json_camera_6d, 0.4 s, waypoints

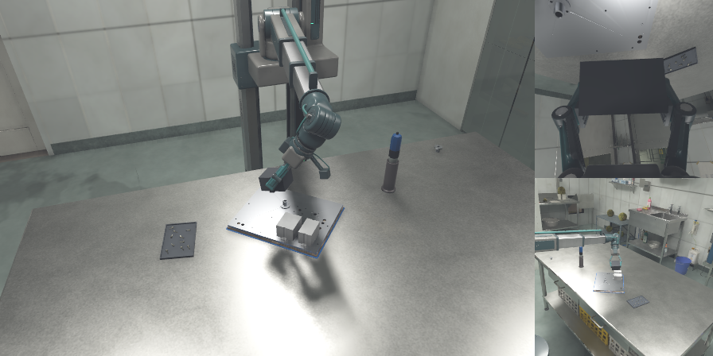R 26 3 1149, -49 62 61, -41 45 -79, 65. Base. Camera 831, -4 -82 -57
{"arm": {"position": [0.026, 0.003, 1.149], "rotation": [0.768, 0.640, -0.036, -0.412, 0.450, -0.792], "gripper": 0.065}, "base": [0.000, 0.000, 0.000]}

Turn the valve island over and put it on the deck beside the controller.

{"arm": {"position": [-0.007, 0.084, 1.192], "rotation": [0.668, 0.738, 0.092, -0.457, 0.505, -0.732], "gripper": 0.057}, "base": [0.000, 0.000, 0.000]}
